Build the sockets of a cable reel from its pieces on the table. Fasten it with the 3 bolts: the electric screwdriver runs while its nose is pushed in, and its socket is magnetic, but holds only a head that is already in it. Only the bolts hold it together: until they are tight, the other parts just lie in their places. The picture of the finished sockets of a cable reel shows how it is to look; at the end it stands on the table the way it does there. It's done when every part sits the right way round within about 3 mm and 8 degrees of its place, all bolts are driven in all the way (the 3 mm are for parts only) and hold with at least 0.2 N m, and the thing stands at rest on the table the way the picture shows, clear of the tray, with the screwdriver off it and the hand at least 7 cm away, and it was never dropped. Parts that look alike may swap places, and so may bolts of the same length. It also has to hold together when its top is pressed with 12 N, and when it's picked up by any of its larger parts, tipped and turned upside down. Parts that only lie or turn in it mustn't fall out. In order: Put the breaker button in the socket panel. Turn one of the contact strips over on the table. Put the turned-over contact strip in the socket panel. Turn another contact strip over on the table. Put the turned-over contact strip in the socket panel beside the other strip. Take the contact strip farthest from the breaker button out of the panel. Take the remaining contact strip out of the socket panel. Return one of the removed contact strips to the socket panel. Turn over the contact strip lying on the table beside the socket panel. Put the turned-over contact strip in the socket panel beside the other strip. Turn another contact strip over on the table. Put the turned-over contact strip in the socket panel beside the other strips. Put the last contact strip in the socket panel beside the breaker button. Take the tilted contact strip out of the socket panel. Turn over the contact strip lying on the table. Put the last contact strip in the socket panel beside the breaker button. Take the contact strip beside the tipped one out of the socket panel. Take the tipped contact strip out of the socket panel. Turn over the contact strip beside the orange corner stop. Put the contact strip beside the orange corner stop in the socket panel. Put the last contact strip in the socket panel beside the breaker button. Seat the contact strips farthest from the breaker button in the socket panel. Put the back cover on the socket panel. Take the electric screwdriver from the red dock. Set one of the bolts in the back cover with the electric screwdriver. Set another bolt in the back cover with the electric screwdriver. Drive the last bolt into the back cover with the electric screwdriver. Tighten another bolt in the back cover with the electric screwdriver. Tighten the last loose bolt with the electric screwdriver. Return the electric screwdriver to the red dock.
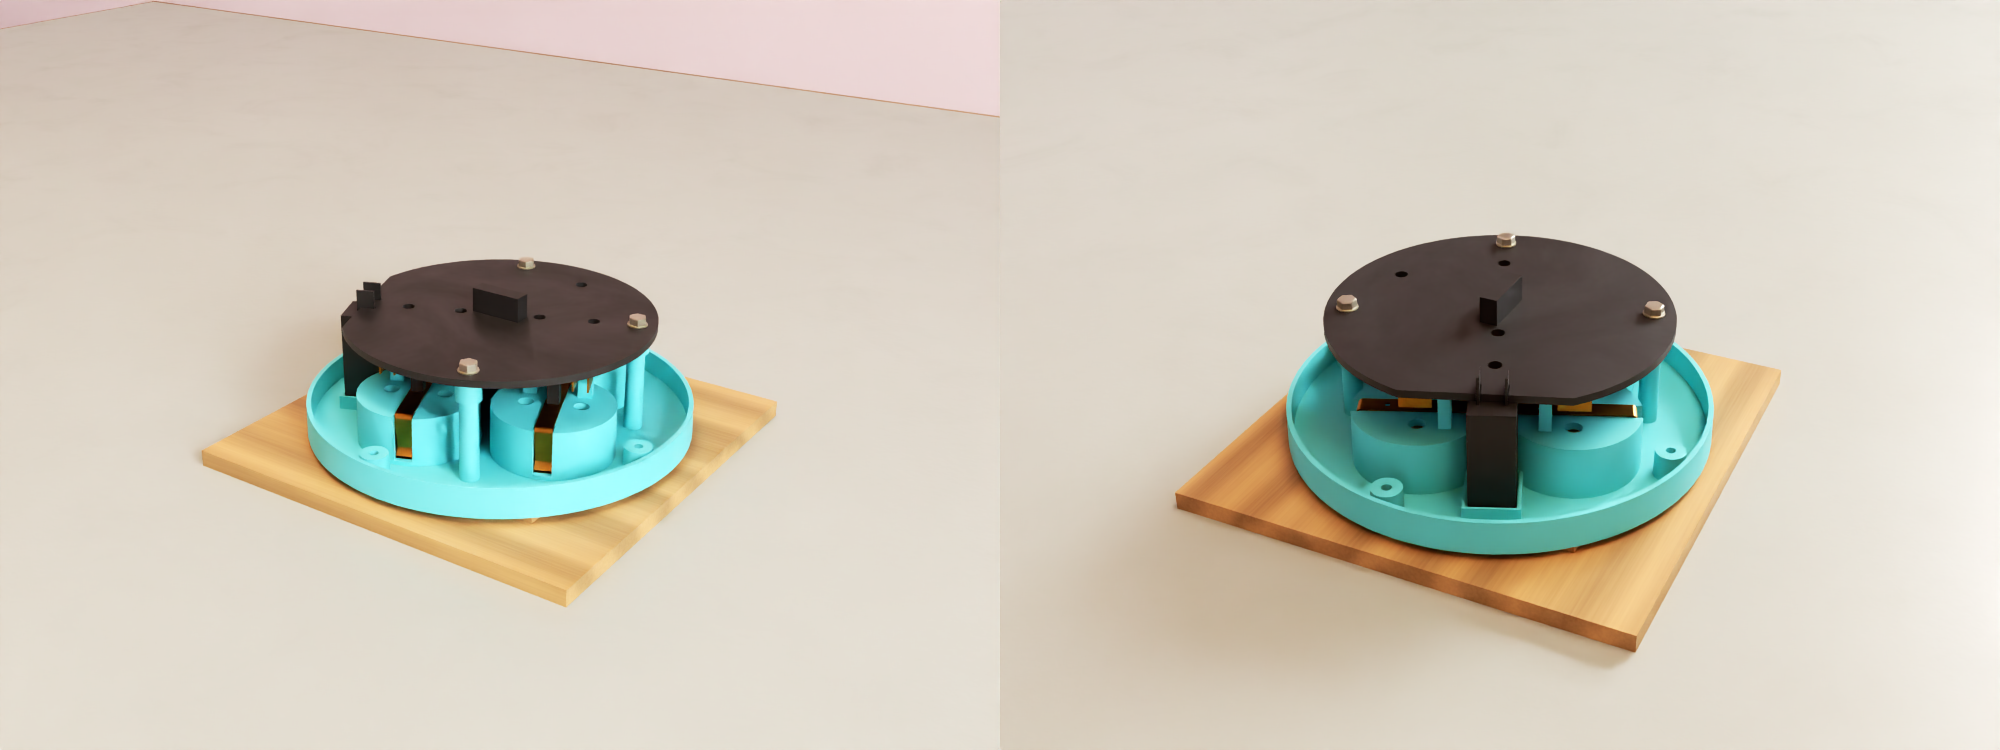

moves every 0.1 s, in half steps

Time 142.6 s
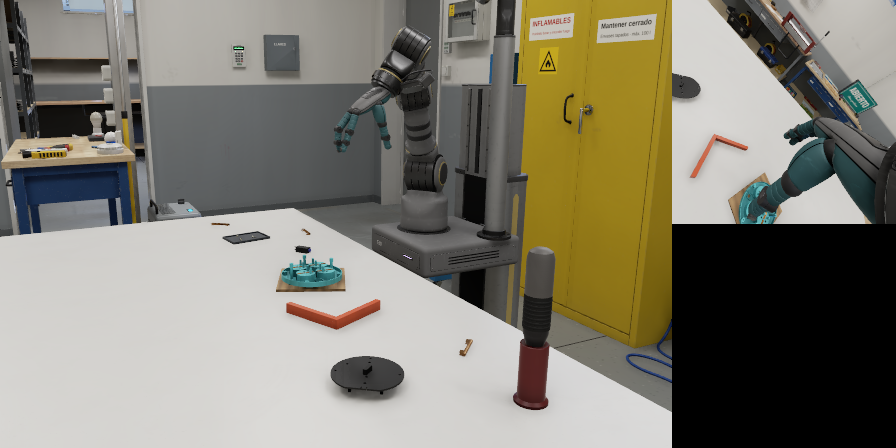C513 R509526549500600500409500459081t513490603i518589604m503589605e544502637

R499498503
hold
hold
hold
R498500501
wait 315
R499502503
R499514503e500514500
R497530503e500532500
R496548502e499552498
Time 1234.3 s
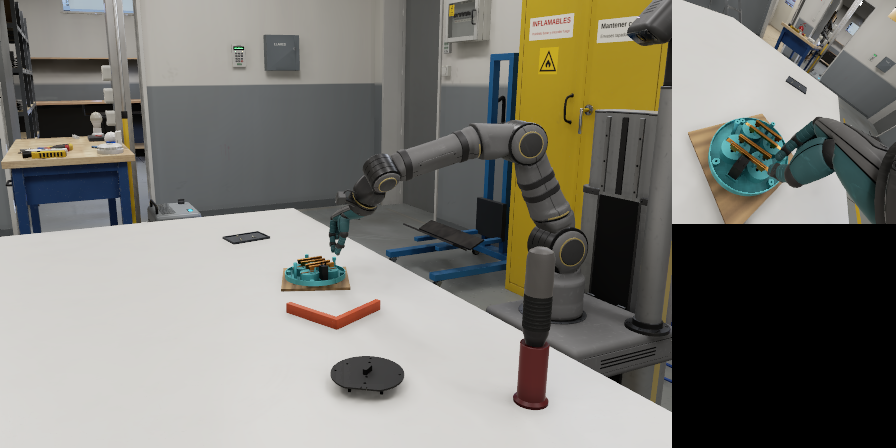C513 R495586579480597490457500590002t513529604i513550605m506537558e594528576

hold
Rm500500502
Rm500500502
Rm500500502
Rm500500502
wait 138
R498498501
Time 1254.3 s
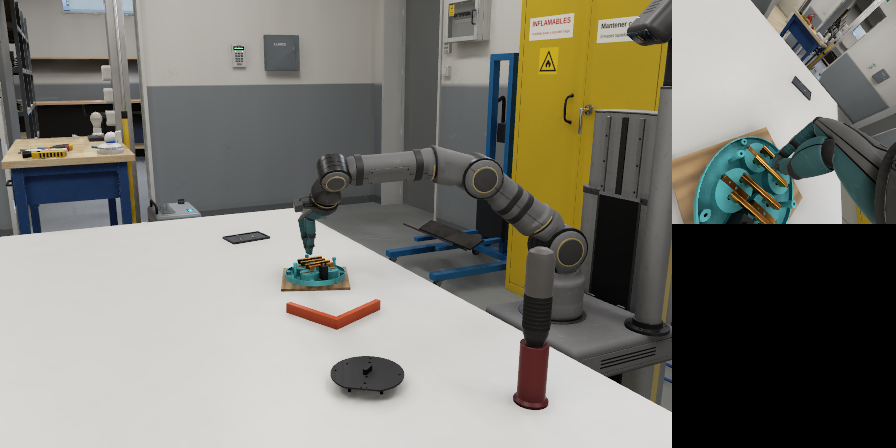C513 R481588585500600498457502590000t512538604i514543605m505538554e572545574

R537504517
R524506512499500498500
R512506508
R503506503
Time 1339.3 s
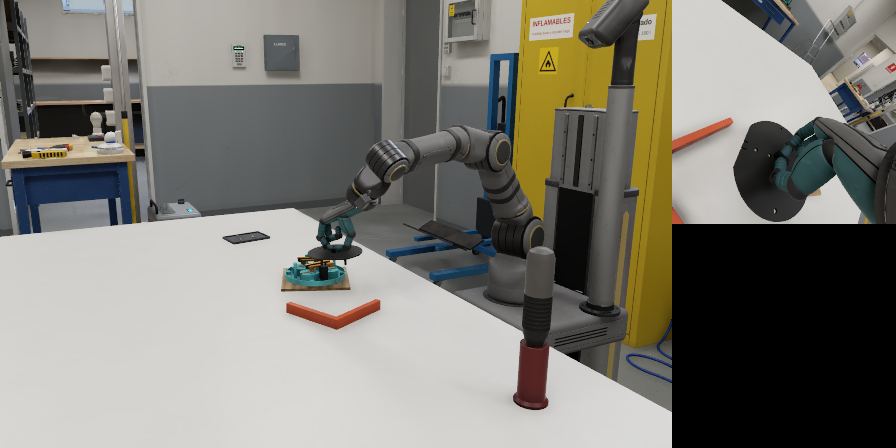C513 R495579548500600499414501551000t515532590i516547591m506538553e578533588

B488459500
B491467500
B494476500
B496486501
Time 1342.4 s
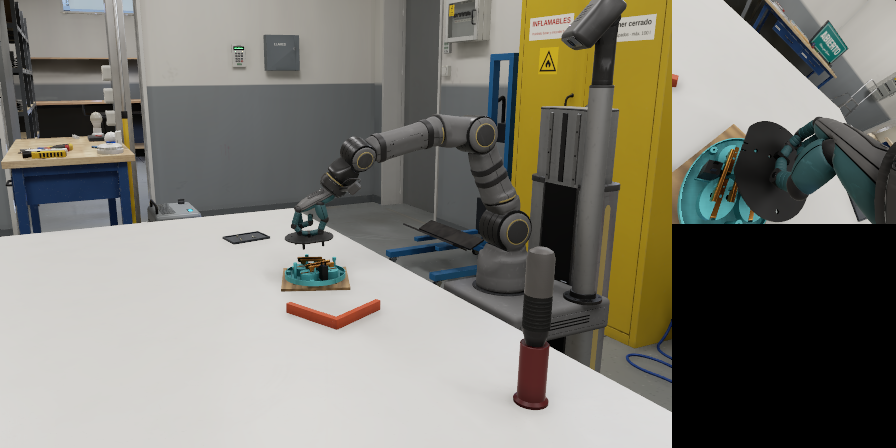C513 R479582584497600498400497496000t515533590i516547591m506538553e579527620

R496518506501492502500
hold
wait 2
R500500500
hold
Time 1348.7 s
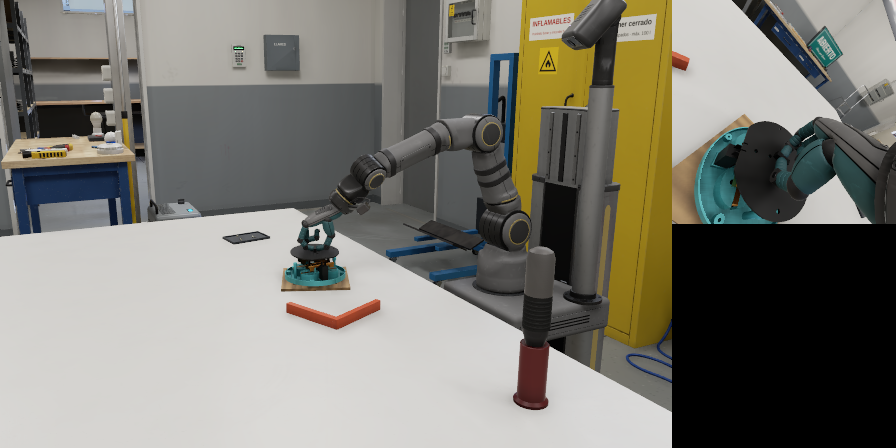C513 R483590583492600503400492498000t515533590i516547591m506538553e582526618

R500504500503500501500
hold
hold
hold
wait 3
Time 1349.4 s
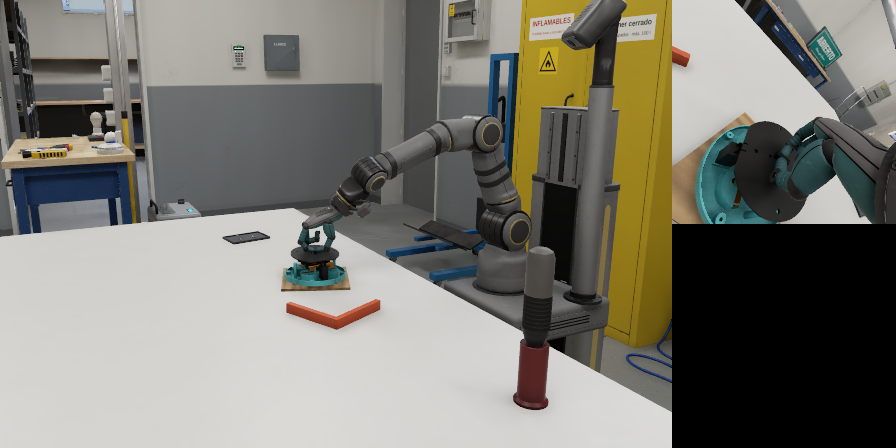C513 R483590583491600504400491498000t515533590i516547591m506538553e582526618

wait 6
Rt501503499
hold
hold
hold
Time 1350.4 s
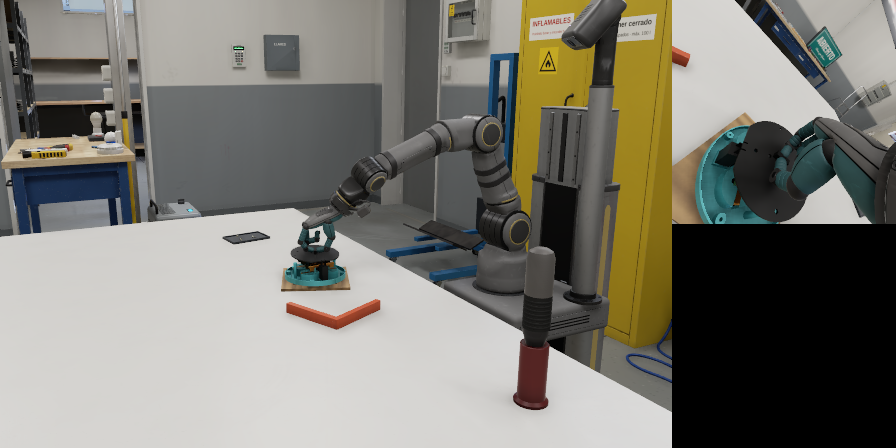C513 R483590583491600504400491498000t515532590i516547591m506538553e582526618

Rt501504498
hold
hold
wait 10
R498500501501502502500
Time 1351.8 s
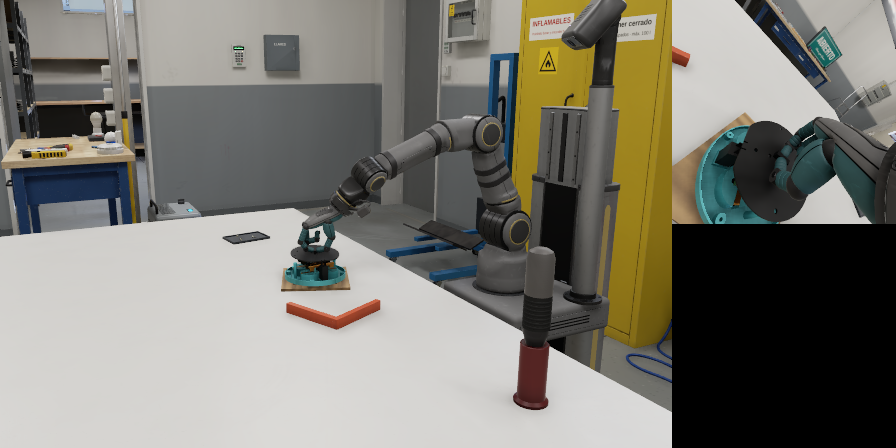C513 R483590583491600504400491498000t515532590i516547591m506538553e582526618

R498502501
R498504501500504500500
R498504501
R497502499500504500500
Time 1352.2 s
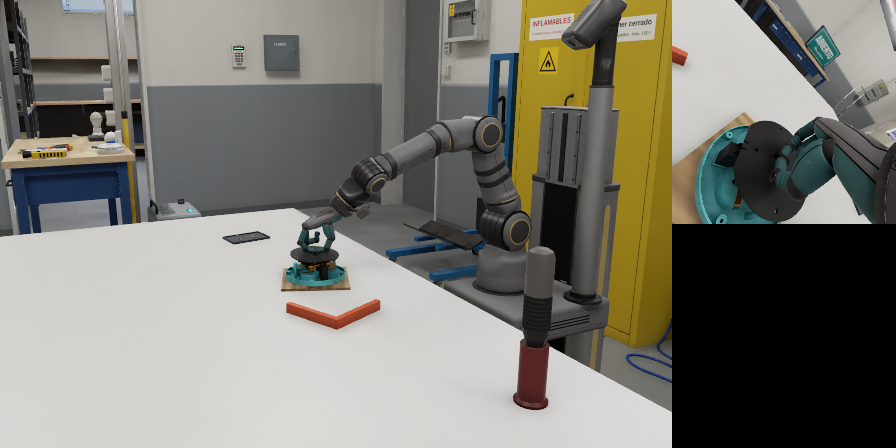C513 R483591583491599505400491500000t515532590i516547591m506538553e581527618

R497502499
R498502501
R501504502
R501504502500498500500
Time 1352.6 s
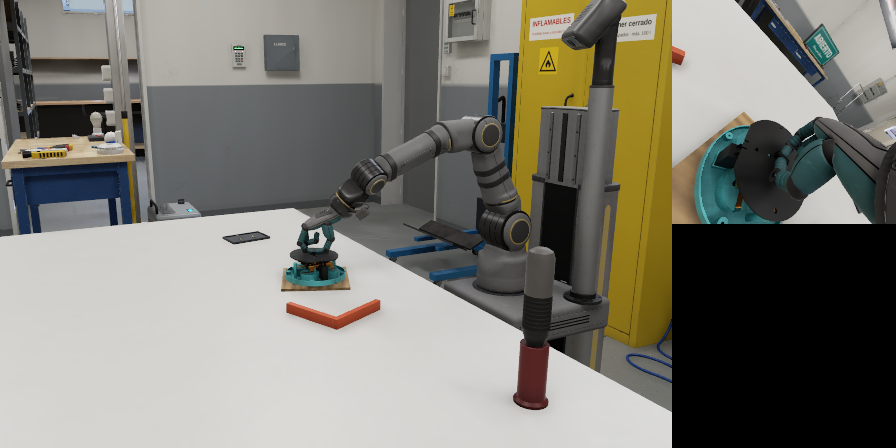C513 R483591583491599505400491501000t515532590i516547591m506538553e581527617

R501502502500496500500
hold
R501500502500496500500
R501500502500496500500
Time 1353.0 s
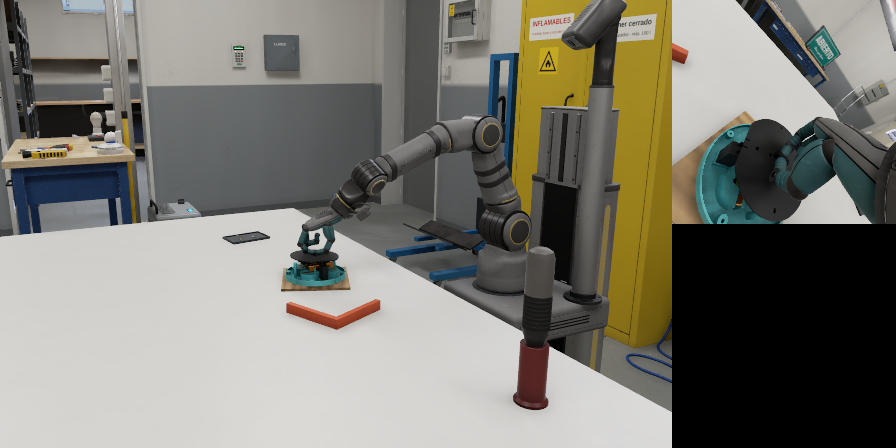C513 R483592583491599505400491499000t515532590i516547591m506538553e581527618

hold
hold
R500500500500498500500
Rt500504498
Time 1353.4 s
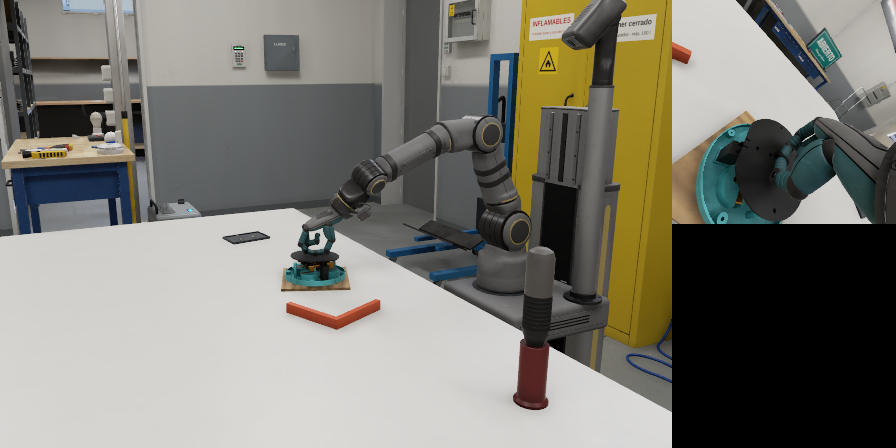C513 R483592583491599505400491497000t515532590i516547591m506538553e582526618

R500502500
R500502500500502500500
hold
R498500501500504500500
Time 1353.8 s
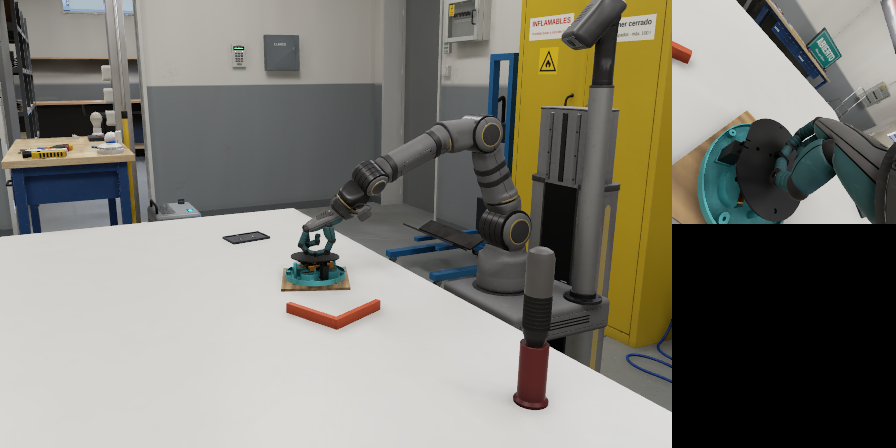C513 R483592583491599505400491498000t515532590i516547591m506538553e582526618

hold
R496500502500504500500
hold
R497500499497502499500
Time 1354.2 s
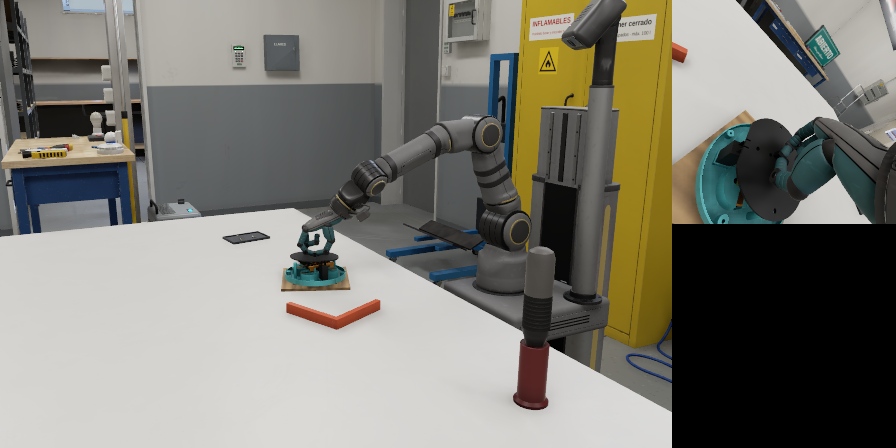C513 R483592583491599505400491500000t515532590i516547591m506538553e581527617

R500500500495500498500
R500500500492500497500
R499500503492498497500
R499502503492498497500
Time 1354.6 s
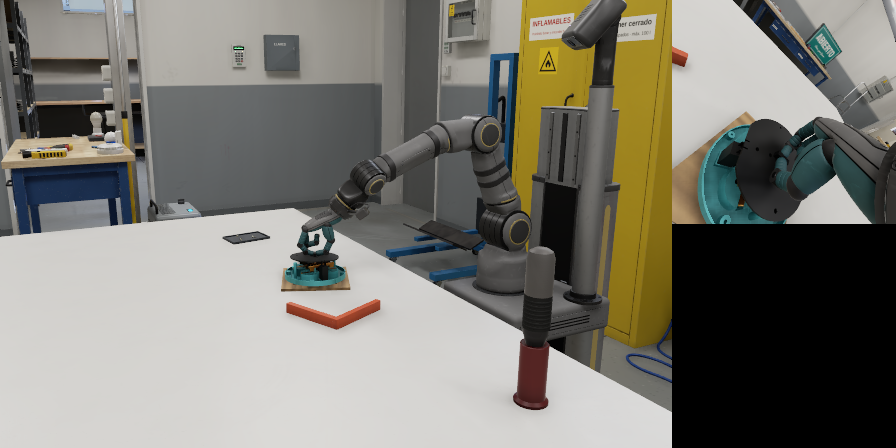C513 R483592583492600501400492500000t515532590i516547591m506538553e581527618

R499502503491498495500
R501502502492498497500
hold
R500500500497500499500
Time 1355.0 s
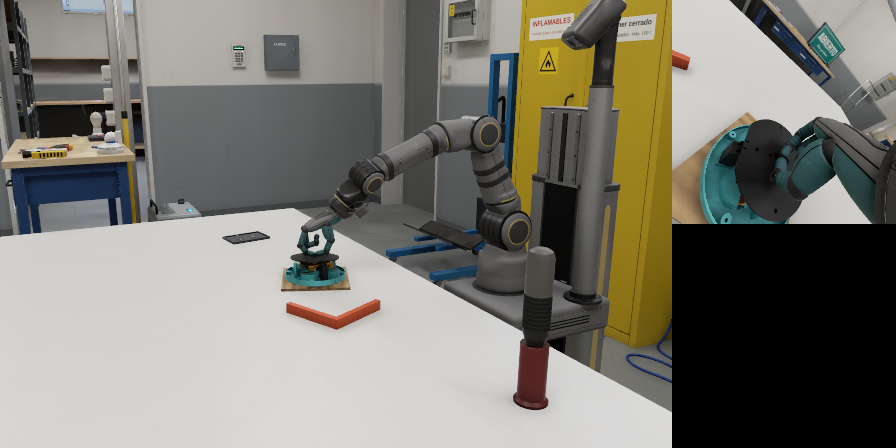C513 R483593583494600497400494499000t515532590i516547591m506538553e581527619

R500500500
hold
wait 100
Rt501504498
hold
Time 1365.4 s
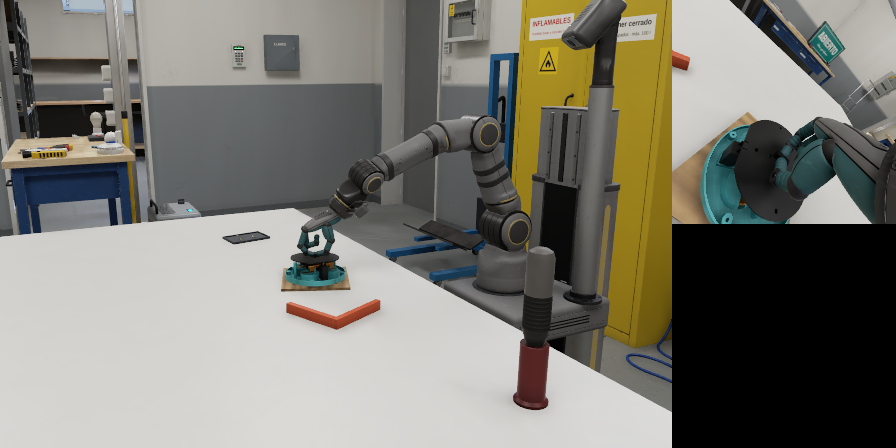C513 R483593583494600497400494499000t515532590i516547591m506538553e581527619

hold
hold
hold
hold
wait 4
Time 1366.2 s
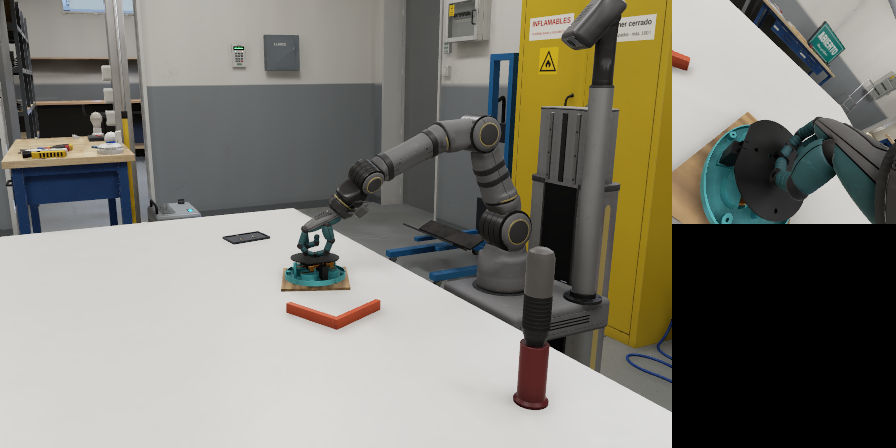C513 R483593583494600497400494499000t515532590i516547591m506538553e581527619

hold
hold
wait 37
R500498500503500501500
R500492500510500503500
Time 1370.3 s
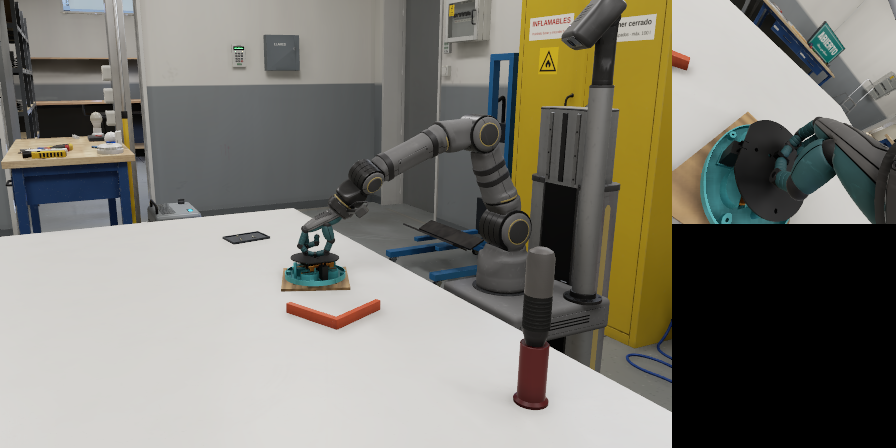C513 R483593583494600497400494499000t515532590i516547591m506538553e581527619

R500486500519498503500
R500484500521498504500
R500486500521498504500
R500492500
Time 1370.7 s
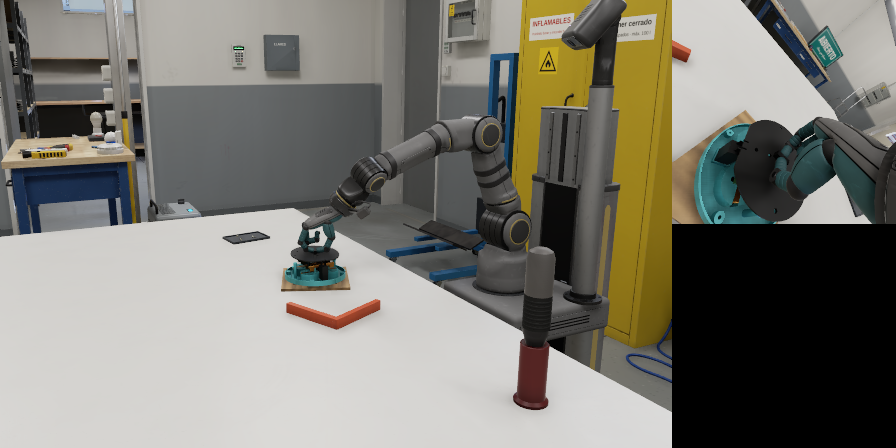C513 R483590583492599509400492497000t515532590i516547591m506538553e581527617

hold
R498498501
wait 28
R500500500497500499500
R500502500
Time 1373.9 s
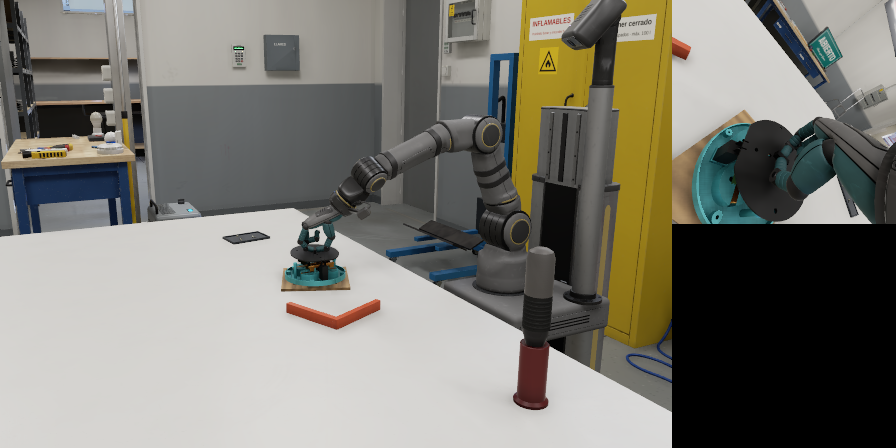C513 R483590583491599510400492497000t515532590i516547591m506538553e581527617

hold
R498504501
R497502499500502500500
R497502499
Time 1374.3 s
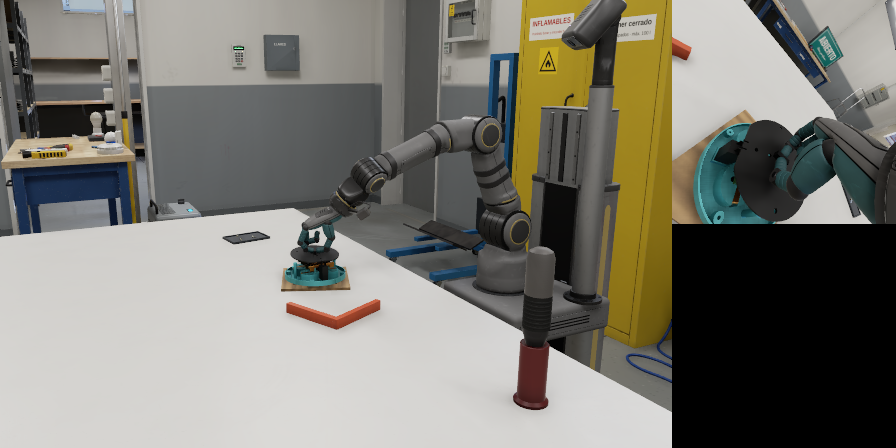C513 R483591583492599509400492498000t515532590i516547591m506538553e581527617

R497500499500504500500
R498502501
R498502501500500500500
R501502502500498500500
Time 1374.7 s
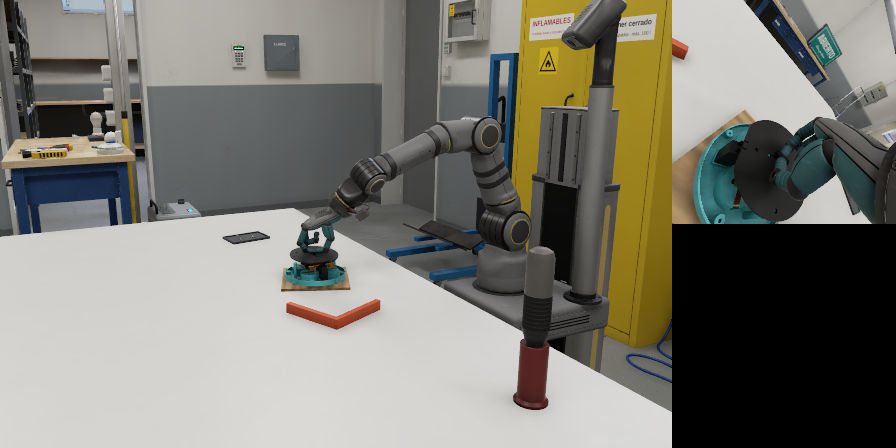C513 R483591583492599510400492499000t515532590i516547591m506538553e581527617

R501502502500496500500
R501500502500496500500
R501500502500496500500
R502500504500496500500
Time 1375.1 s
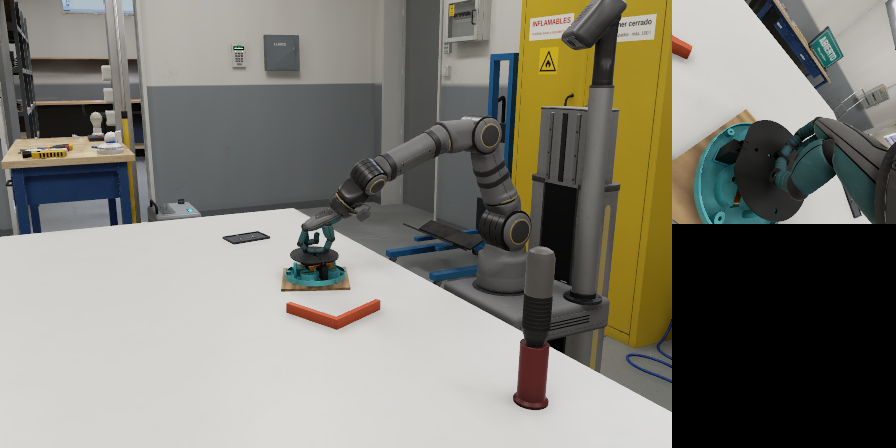C513 R483591583492599509400492497000t515532590i516547591m506538553e581527617

R503502501500496500500
R503502501500496500500
R502502499
R500502500
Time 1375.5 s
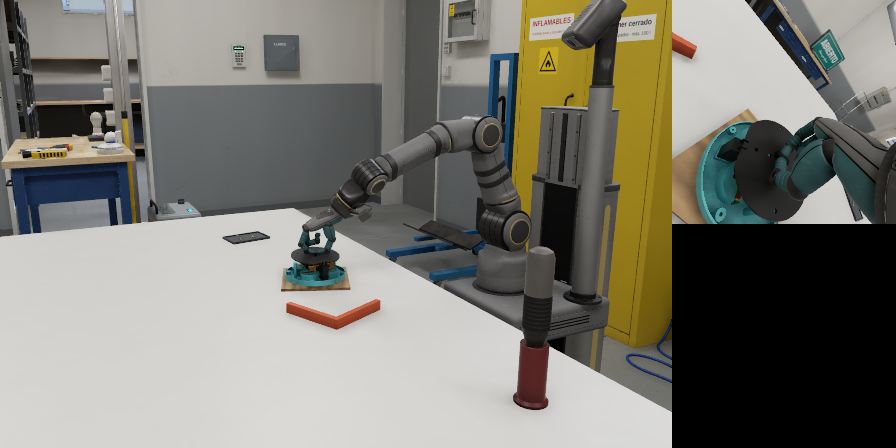C513 R483592583491599509400492495000t515532590i516547591m506538553e581527617

hold
R498502501500502500500
R496500502500504500500
hold
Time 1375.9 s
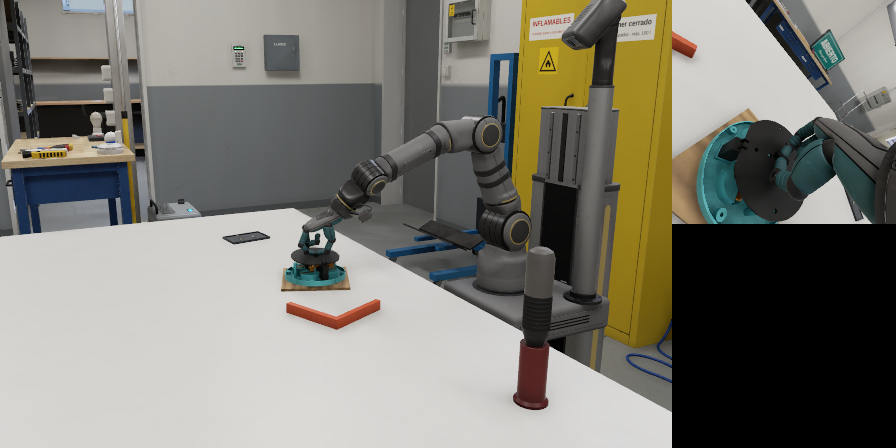C513 R483592583491599509400492495000t515532590i516547591m506538553e581527617

R498500501500504500500
R497502499500504500500
R499502498500504500500
R499500498497504499500
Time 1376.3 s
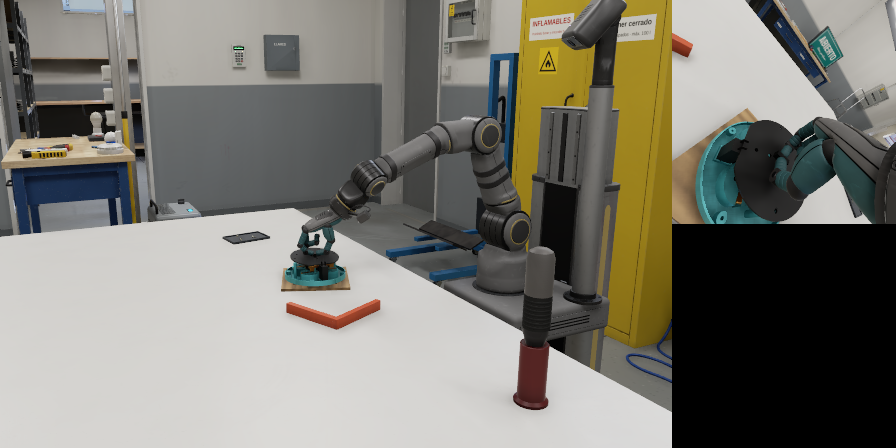C513 R483592583492599510400492498000t515532590i516547591m506538553e581527617

R500500500495502498500
R498500501492498497500
R499500503492496497500
R501500502492496497500
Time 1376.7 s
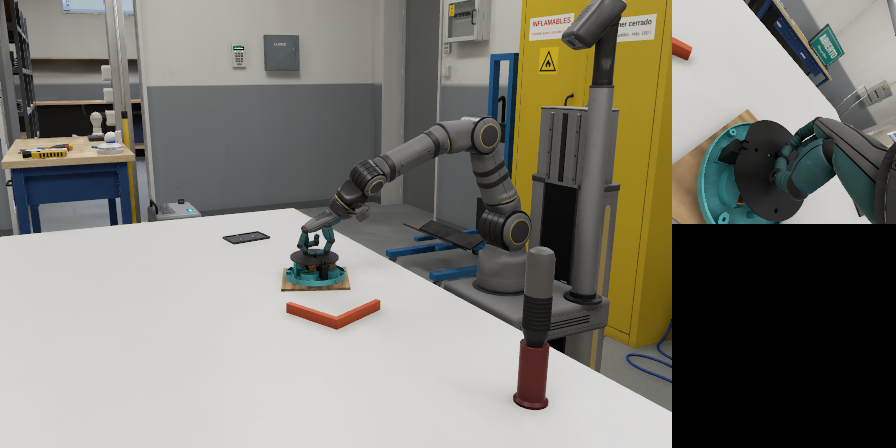C513 R483592583493600506400493498000t515532590i516547591m506538553e580527617

R501502502491498495500
hold
R500502500495500498500
R500500500497500499500
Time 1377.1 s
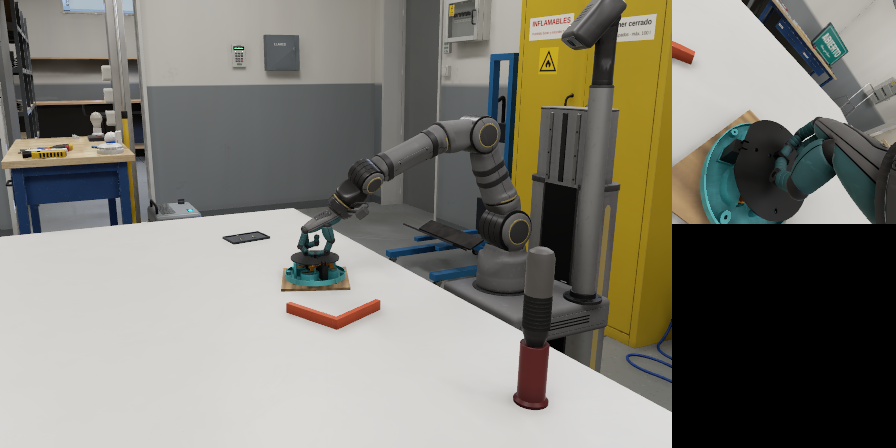C513 R483593583495600502400495497000t515532590i516547591m506538553e580527618

hold
R498498501
hold
hold
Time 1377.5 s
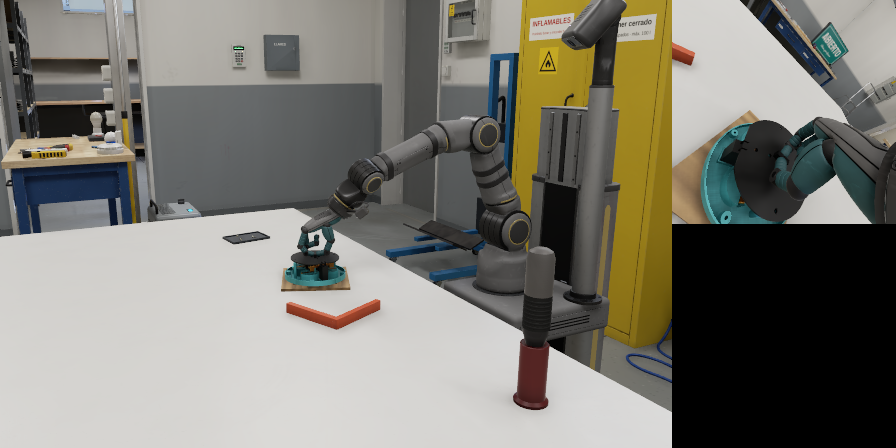C513 R483593583495600502400495497000t515532590i516547591m506538553e580527618

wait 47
Rt500504499
hold
hold
hold
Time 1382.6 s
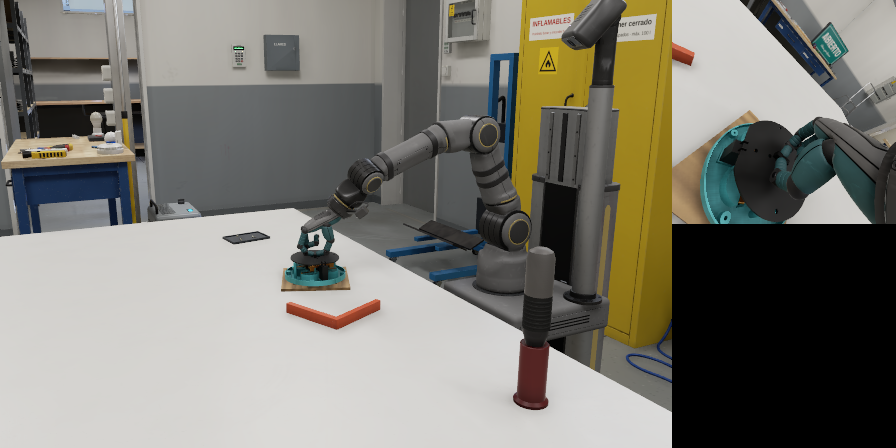C513 R483593583495600502400495497000t515533590i516547591m506538553e580527618

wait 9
Rt501504498
R501500502
hold
R499502503
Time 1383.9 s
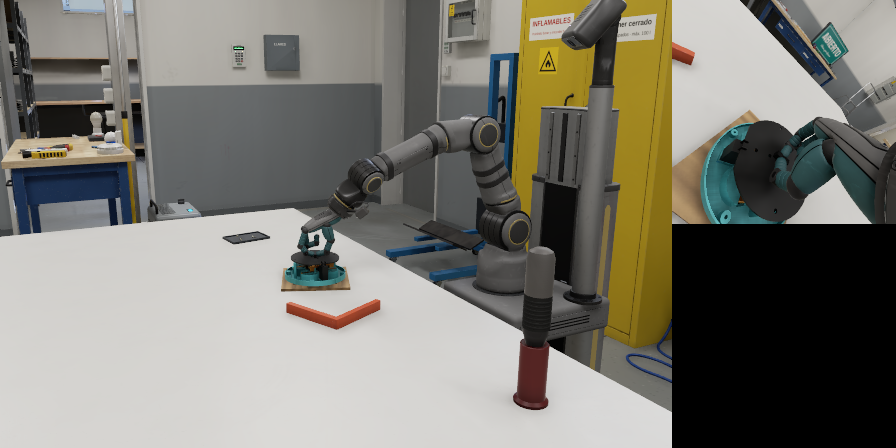C513 R483593583495600502400495497000t515533590i516547591m506538553e580527618

Rt500504498
hold
R498502501
hold
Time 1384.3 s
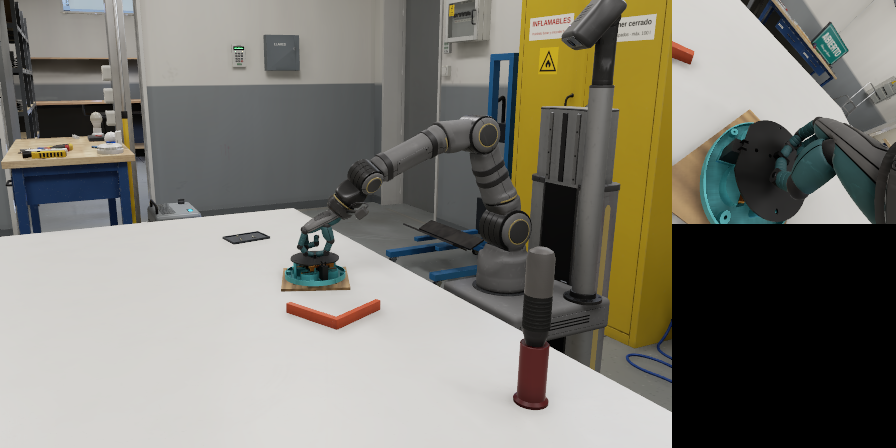C513 R483593583495600502400495497000t515533590i516547591m506538553e580527618

R500502500
R501502502
hold
R498502501
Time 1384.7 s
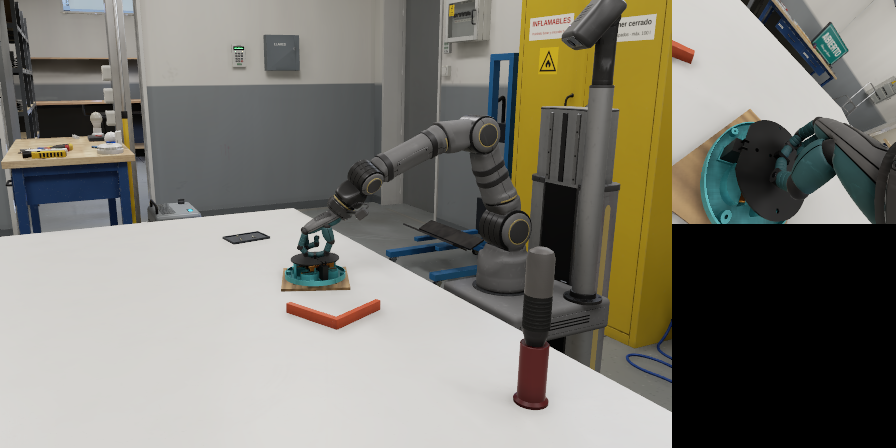C513 R483593583495600502400495497000t515533590i516547591m506538553e580527618

hold
R497502499
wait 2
R500502500
hold
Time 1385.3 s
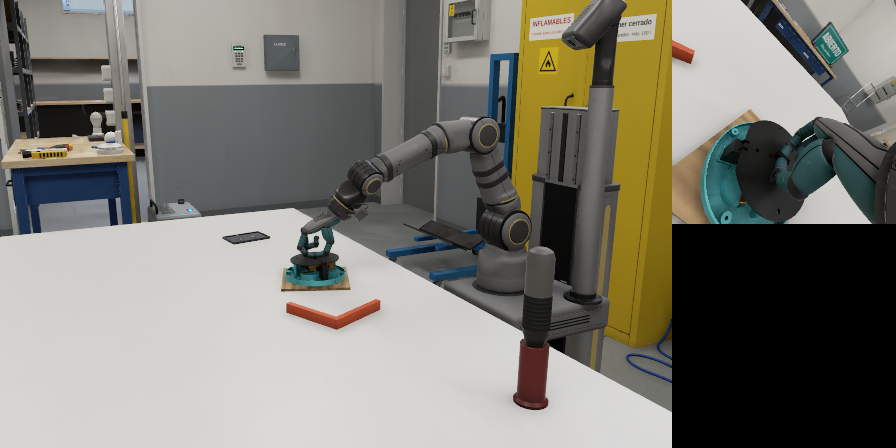C513 R483593583495600502400495497000t514533590i516547591m506538553e580527618

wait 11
Rt501503498
hold
hold
hold
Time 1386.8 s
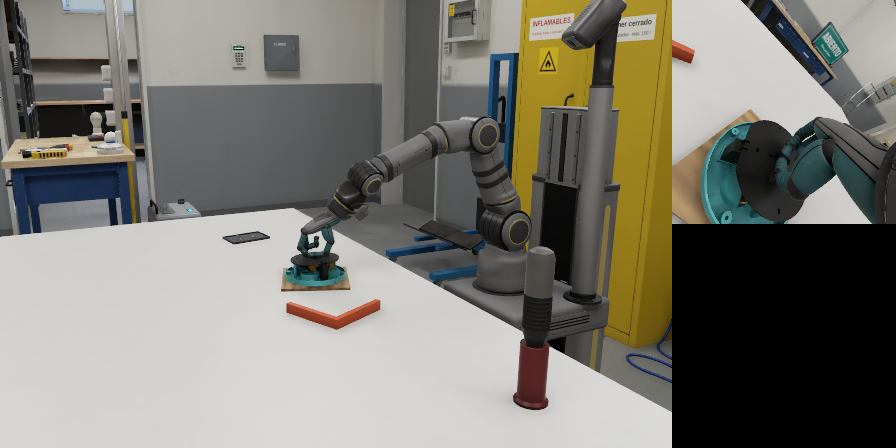C513 R483594583495600502400495497000t515533589i516547591m506538553e580527618

hold
hold
hold
hold
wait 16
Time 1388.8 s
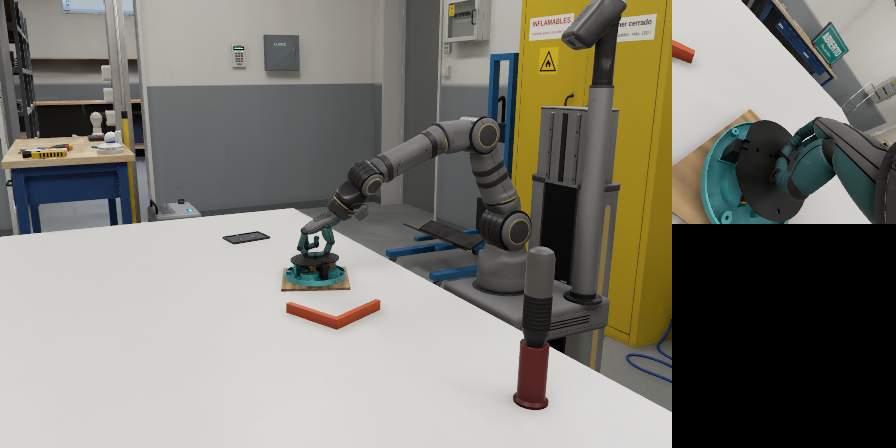C513 R483594583495600502400495497000t515532590i516547591m506538553e580527618

hold
hold
hold
hold
hold
hold
Rt501503499
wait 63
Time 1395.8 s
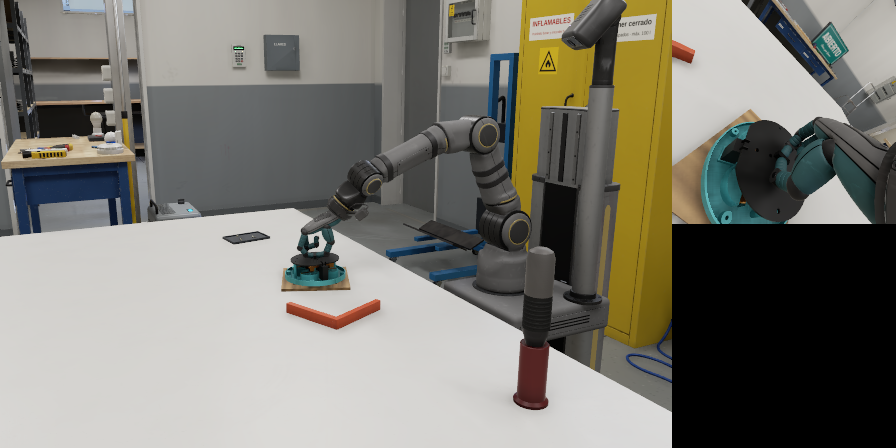C513 R483594583495600502400495497000t515532590i516547591m506538553e580527618

hold
Rt502503500
hold
hold
R498500501t501504498i501496498
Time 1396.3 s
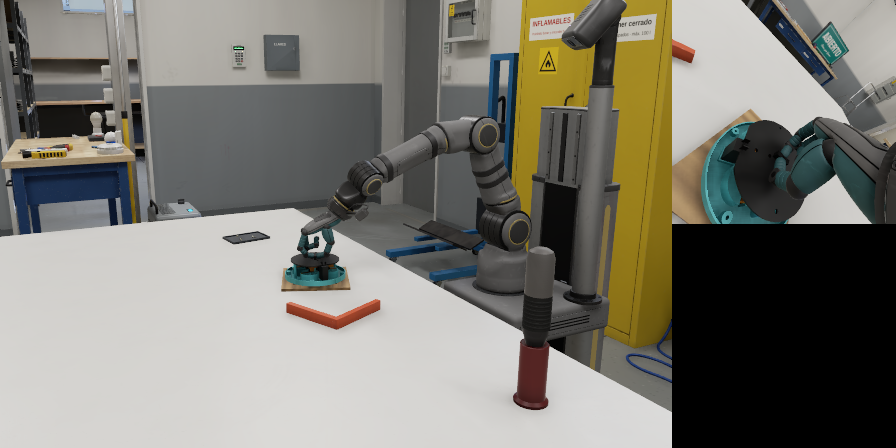C513 R483594583495600502400495497000t516532590i516547591m506538553e580527618

hold
hold
hold
hold
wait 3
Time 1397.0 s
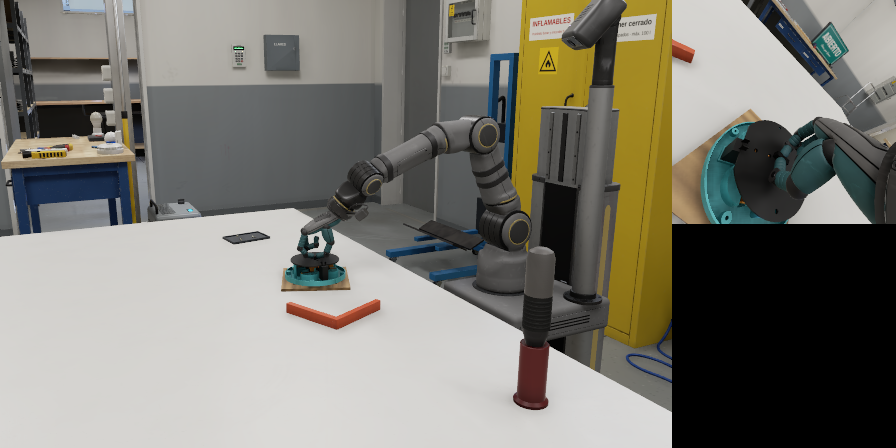C513 R483594583495600502400495497000t516532590i516546591m506538553e580527618

hold
hold
hold
hold
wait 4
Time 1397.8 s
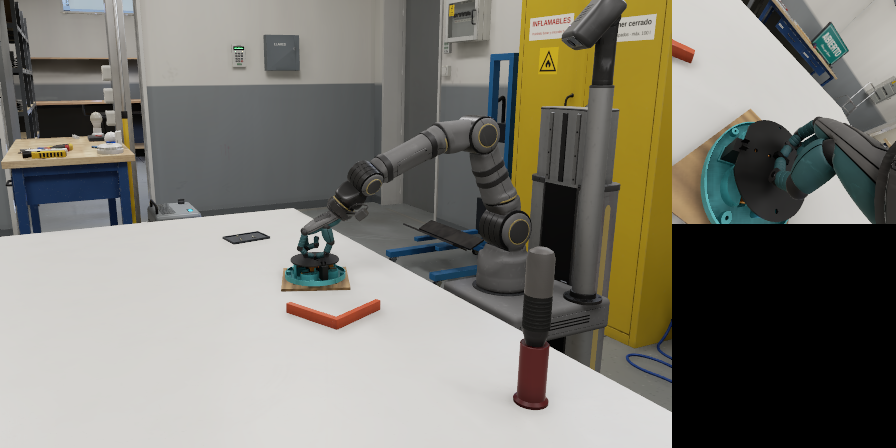C513 R483594583495600502400495497000t516532590i516546591m506538553e580527618

hold
hold
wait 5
Rt500504498
hold
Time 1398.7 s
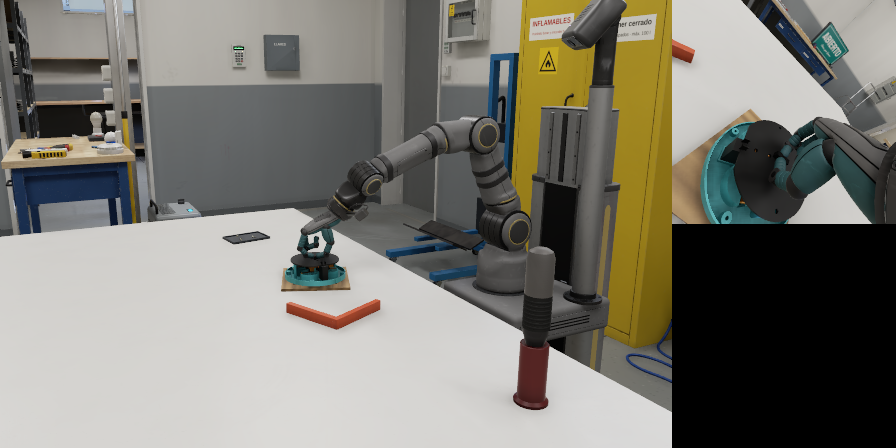C513 R483594583495600502400495497000t515532590i516546591m506538553e580527618

hold
hold
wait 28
Ri500497499
hold
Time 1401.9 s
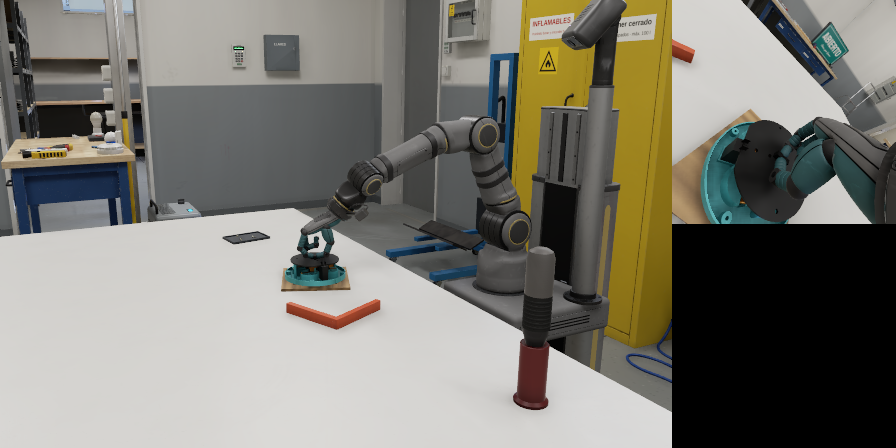C513 R483594583495600502400495497000t515532590i516547591m506538553e580527618

Rt500503499i500498499
Rt500501500i500499500
Rt500499500i500501500
Rt500498500i500502500
Rt500497500
Rt500497500i500503500
Rt500495500i500505500m500499503
Rt500494500m500499506
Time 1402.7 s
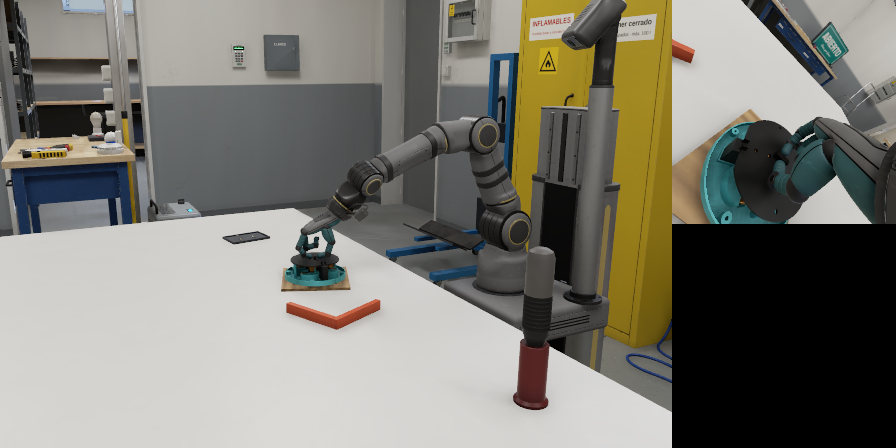C513 R483594583495600502400495497005t515527590i516552591m506537554e580527618

Rt500494500i499503500m500498506
Rm500500505
Rm500500504
hold
